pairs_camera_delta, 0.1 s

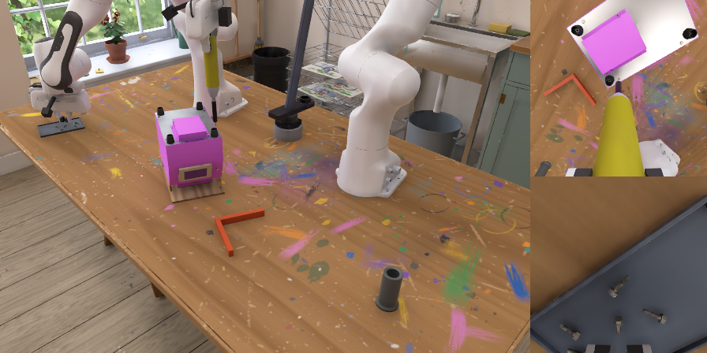R -717 -207 1629, 0 84 54, -99 -6 9, 10. L -131 -315 1076, 1 84 54, 21 -53 82, 34. Camera 735, 0 -84 -54

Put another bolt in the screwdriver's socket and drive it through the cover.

R: position x=-1 y=+9 z=+5 rotation rx=+0.0 ry=+0.5 rz=+0.3 | L: position x=+0 y=+5 z=+5 rotation rx=+0.0 ry=+0.0 rz=+0.0 grip=-34
